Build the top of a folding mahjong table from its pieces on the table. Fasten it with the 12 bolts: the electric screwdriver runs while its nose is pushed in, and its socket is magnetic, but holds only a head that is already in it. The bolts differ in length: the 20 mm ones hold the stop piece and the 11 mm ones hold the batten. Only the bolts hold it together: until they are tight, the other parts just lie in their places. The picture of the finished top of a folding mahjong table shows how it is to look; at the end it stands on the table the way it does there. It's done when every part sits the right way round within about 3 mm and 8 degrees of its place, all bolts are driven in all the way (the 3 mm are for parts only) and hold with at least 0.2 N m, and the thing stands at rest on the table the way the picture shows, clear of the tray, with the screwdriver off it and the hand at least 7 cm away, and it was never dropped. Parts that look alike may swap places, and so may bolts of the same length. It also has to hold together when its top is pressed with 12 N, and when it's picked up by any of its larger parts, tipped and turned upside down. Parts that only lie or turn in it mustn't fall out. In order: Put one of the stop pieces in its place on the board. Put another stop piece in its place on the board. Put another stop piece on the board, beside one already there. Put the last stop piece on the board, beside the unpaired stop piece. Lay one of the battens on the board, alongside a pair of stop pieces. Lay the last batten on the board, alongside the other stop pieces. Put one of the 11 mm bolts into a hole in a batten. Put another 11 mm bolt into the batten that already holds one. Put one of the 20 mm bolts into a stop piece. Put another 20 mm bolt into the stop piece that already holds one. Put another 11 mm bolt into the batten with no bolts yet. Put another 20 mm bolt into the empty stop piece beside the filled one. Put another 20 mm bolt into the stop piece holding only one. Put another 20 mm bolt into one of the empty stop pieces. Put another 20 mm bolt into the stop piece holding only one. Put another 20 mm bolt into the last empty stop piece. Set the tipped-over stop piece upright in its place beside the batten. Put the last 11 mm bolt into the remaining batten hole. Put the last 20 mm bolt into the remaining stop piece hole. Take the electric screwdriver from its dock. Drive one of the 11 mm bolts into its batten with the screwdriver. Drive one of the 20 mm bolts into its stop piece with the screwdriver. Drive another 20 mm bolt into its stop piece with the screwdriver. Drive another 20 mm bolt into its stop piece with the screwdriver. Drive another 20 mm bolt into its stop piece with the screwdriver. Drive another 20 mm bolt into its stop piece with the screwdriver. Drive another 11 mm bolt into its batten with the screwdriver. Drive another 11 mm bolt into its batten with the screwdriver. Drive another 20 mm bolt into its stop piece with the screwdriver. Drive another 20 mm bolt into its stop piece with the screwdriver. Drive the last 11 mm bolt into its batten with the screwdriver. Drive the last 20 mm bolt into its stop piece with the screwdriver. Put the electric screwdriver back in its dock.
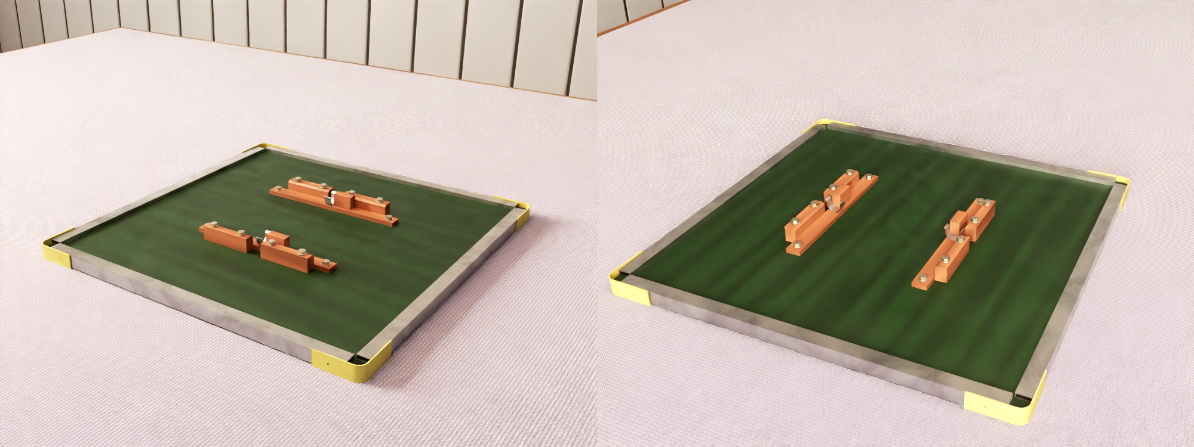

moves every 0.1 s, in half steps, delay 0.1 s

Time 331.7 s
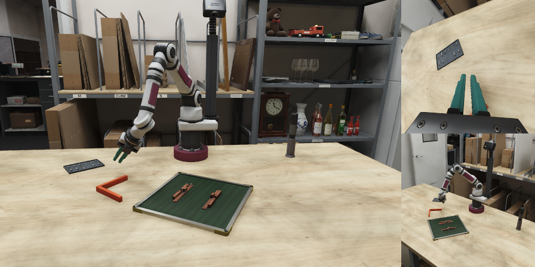C514 R416596510445572543584547529011

R421512560538472476500
R434516556535474480500
R445520550532476481500
R458522537527478480500
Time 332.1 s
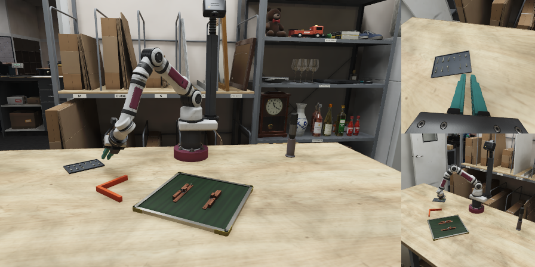C514 R400599523449568552582520554011

R472522524523480482500
R486516513515486489500
R494508506
hold
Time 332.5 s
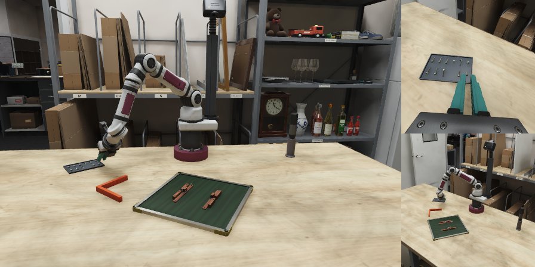C514 R393603529450566556575500566011

hold
hold
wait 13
R495504504
R487508511
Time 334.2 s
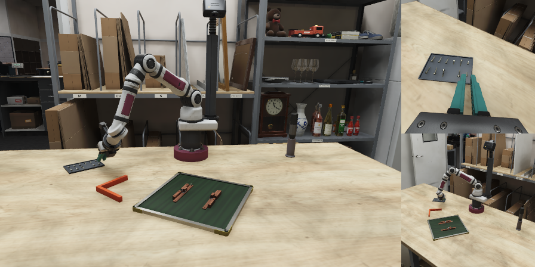C514 R393603529450566556575500567011

R480512515502504499500
R480514515502506499500
R487514511500506500500
R494514506
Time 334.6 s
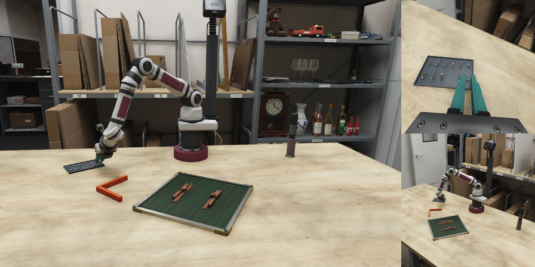C514 R389606532452566558577499564011

R498510501
hold
R497500499
R495500497
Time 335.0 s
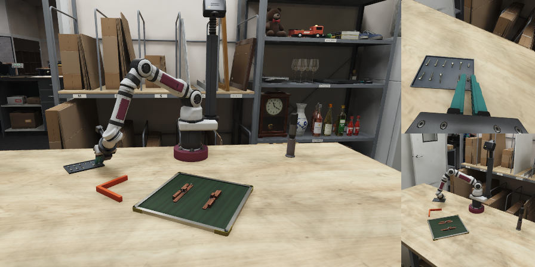C514 R389607532452566558577500564011

R497502497
R499504498
R499506498
R499506498500500500489
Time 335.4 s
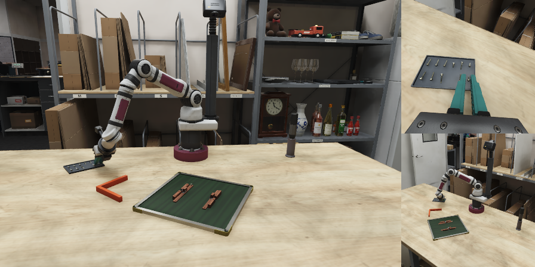C514 R388608532452566558577500564011

R500508500
hold
hold
R500502500
R500502500500500500500
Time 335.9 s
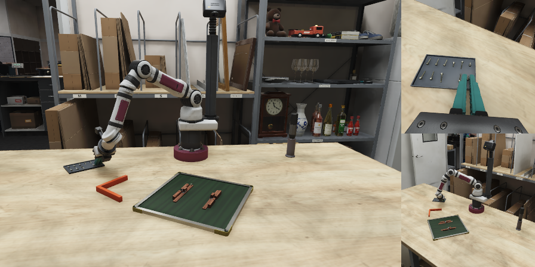C514 R388608532452565558577500564006

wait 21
R500498500
R501484497497506503500
R507466489492512507500
R521456470483524512500
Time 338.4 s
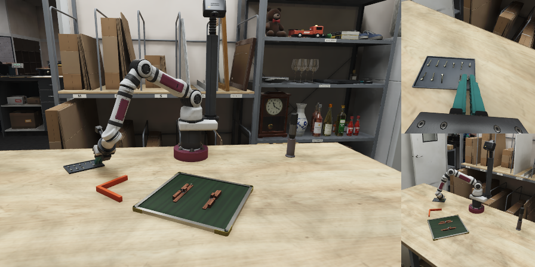C514 R388606531452566559579502562006

R536458452476536517500
R547466438470544518500
R552474430469546521500
R557482426469546521500
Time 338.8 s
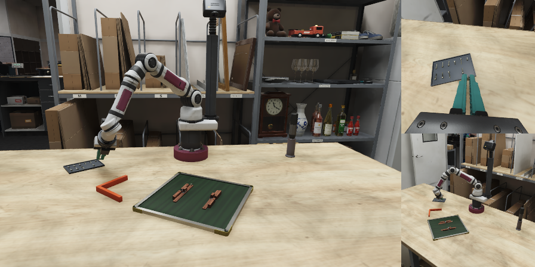C514 R396598521458570558590522539006

R560486427469546521500
R562488426467546520500
R562488428467546520500
R567490429468546519500
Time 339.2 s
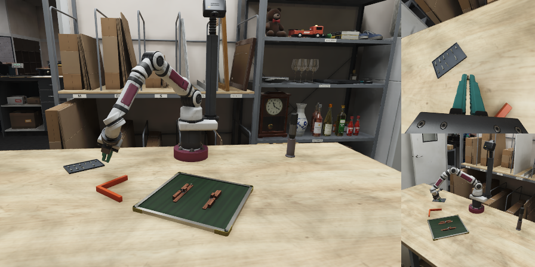C514 R408595505464577554591541502006

R567492431468546519500
R568494433469546521500
R571496434467546522500
R573498435467544520500
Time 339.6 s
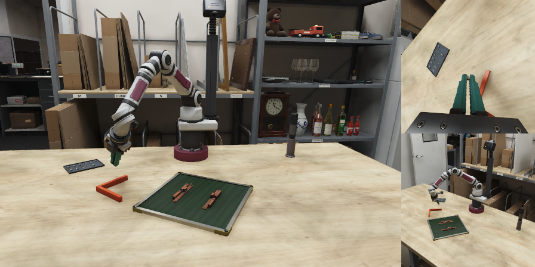C514 R422593491468582547579551465006

R575498435467544520500
R576500436468546519500
R579504440468546519500
R579506442468546519500
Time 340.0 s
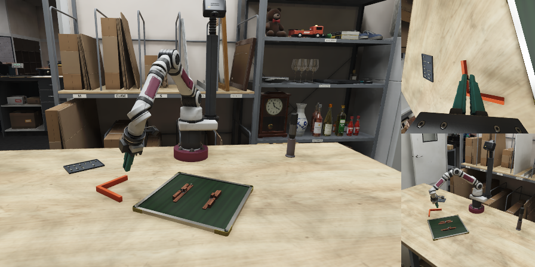C514 R437593478469587538554550432006

R581506441467546520500
R584506442467544522500
R586508443467544522500
R587512445468544519500
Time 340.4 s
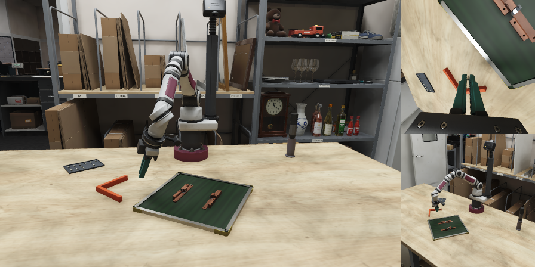C514 R454594466465589529522538410006

R590514447468546519500
R589516451468544519500
R586518456468542519500
R576522462470538518500
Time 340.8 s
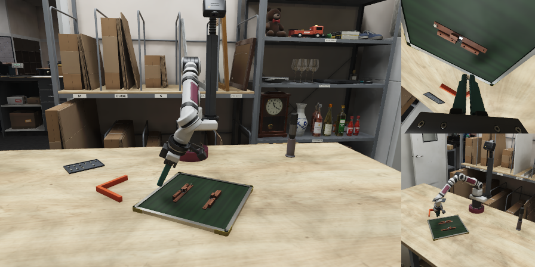C514 R471597456460589522488519403006

R564524470473534515500
R545526478479528511500
R529526486484522510500
R515518493491512505500
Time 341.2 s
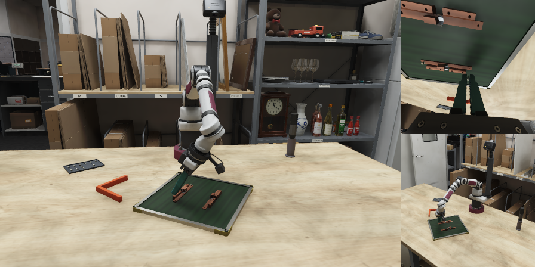C514 R483601450454587517465500406006

hold
hold
hold
hold
hold
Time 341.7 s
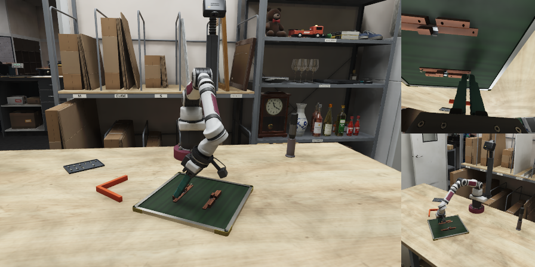C514 R484603449454587517462497408006

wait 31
R498504501
R498508501
R498510501
R500510500
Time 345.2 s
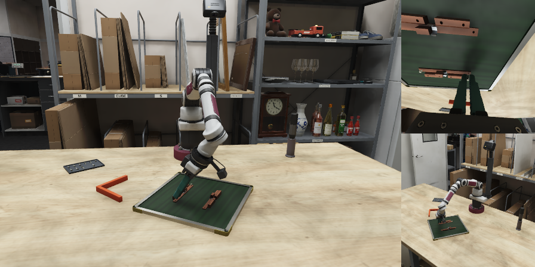C514 R484604450454587517462497408006

R500508500
R500506500
R500504500
R500504500
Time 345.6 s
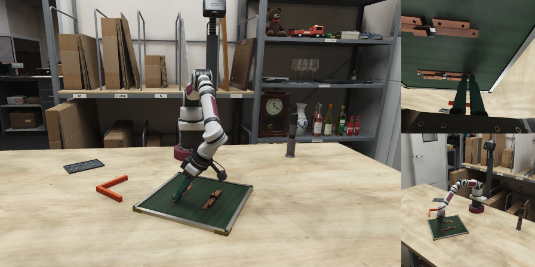C514 R484605450454587517462497408006

R502504499
R500504500
hold
hold
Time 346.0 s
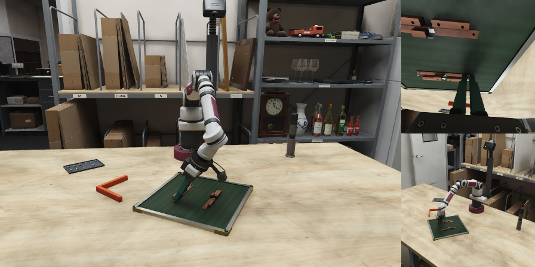C514 R484606449453587517462497408006

hold
hold
hold
hold
R502504499
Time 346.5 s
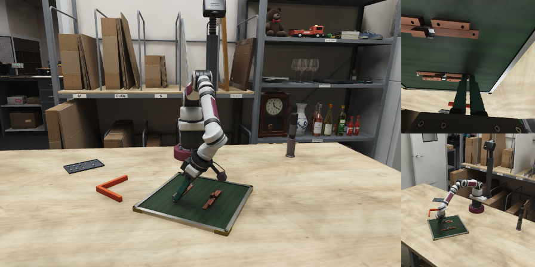C514 R484606449454587517462497408006

R500506500
R500504500
hold
hold
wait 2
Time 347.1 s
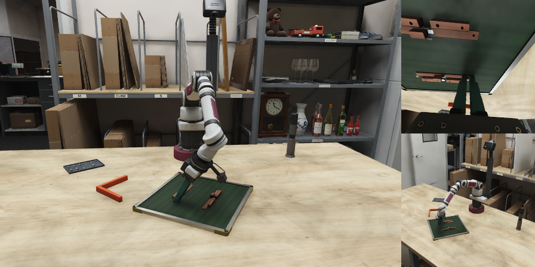C514 R484607449454587517462497408006

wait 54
R500500500500500500515
R500500500500500500505
hold
hold
R498490501502498499500
R492474503505492496500
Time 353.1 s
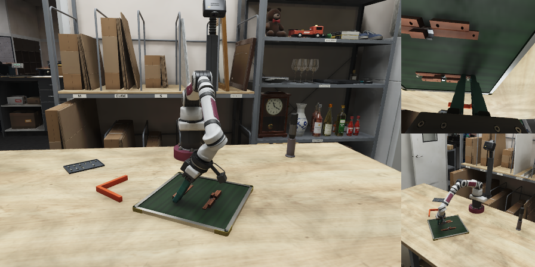C514 R484607449454587517462497408011

R478462510512480492500
R454464520521468487500
R434468531526460483500
R422474537529456480500
